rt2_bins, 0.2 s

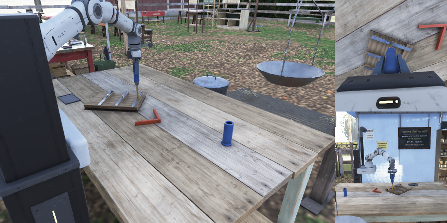R 451 -620 205, 1 0 -100, -94 35 -1, 32. Base. Camera -689 23 578, 72 -54 -44, -61 -80 0

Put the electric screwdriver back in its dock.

0 128 128 128 128 128 128 255 128 128 128
